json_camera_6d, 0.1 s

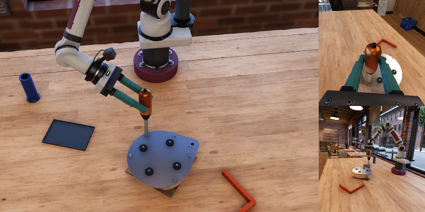R -39 -10 964, 83 52 20, -31 73 -61, 35. Camera 954, 0 -64 -77
{"arm": {"position": [-0.039, -0.010, 0.964], "rotation": [0.470, -0.444, -0.763, -0.309, 0.727, -0.614], "gripper": 0.035}}

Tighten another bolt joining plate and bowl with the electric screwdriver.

{"arm": {"position": [-0.039, -0.016, 0.954], "rotation": [0.473, -0.445, -0.760, -0.309, 0.724, -0.616], "gripper": 0.025}}
